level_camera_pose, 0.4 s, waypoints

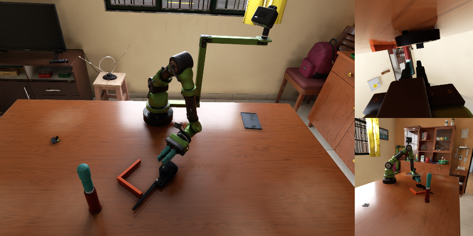R -28 720 646, -64 24 -73, 75 0 -66, 16. Camera 797, 3 61 79, 100 -5 0
R493680412436524427575500434016

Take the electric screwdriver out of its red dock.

R486675408418545465538499408016
